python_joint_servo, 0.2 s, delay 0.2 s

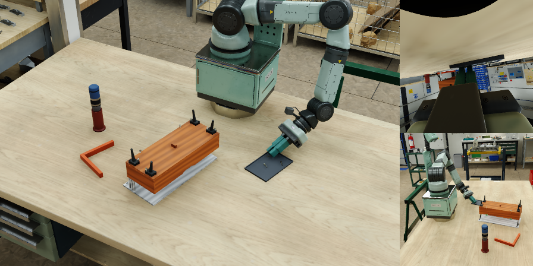R joints -100 75 -23 110 -42 40 -17, 229 250 21, 71 -47 -53, 55 83 0, 6. Camera 1664 733 1239, -70 -38 -61, -47 88 0
arm.servo_j([-1.747, 1.309, -0.404, 1.914, -0.731, 0.691, -0.292])
arm.gripper.move(0.006)

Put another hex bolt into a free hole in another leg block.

arm.servo_j([-1.692, 1.152, -0.479, 2.084, -0.811, 0.550, -0.321])
arm.gripper.move(0.000)
